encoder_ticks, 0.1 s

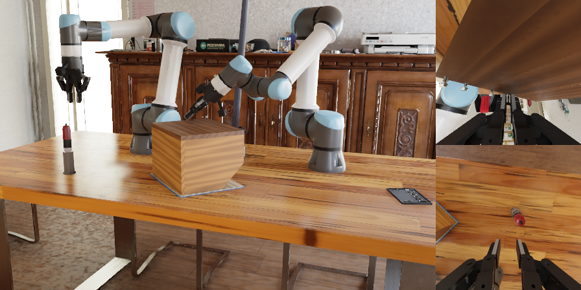R joints -27 -12 108 96 90 -33, 480 -482 302, 0 0 -100, 11 -99 0, 27. L joints 36 -2 131 164 57 142, 303 -82 233, 7 -72 -69, 100 9 0, 6. Camera 1868 602 491, -92 -33 -22, -34 94 0
1743,1910,3272,3138,3075,1669,27,2454,2030,3534,3912,2694,3661,6

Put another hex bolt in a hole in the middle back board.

1743,1910,3272,3138,3075,1669,27,2455,2032,3533,3913,2694,3662,21
